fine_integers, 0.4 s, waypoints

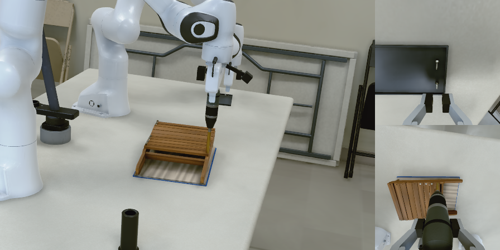R 525 -40 244, 0 0 -100, 11 -99 0, 37. L 436 769 40, 0 0 -100, -14 99 0, 14. Camera 830 -1692 751, -21 92 -34, 97 25 8
52464,-4050,24450,-31353,-1775,-2,3658,43629,76932,3980,2181,-31328,26,1363

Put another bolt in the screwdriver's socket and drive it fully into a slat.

52480,-4024,24434,-31323,-1769,-39,127,43628,76933,3985,2179,-31328,27,1363
